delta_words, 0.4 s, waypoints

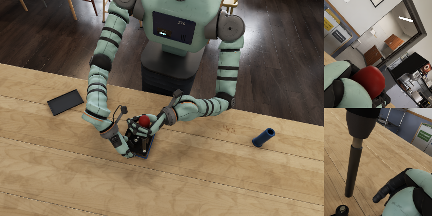R -62 692 254, 41 90 15, 32 1 -95, 15, tips 13 20 105, 13 58 105, 6 37 62. L -62 502 272, -98 -14 12, 13 -6 99, 0, tips 12 -39 100, 17 -38 103, 4 -38 102. Base. Camera 1554, 6 84 54, 100 -7 0

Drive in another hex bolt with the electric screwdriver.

R right 0 close 1t500500499i500500500m500500500 L down 4 tipaway 0t510478489i497527479m500507496 B500500500
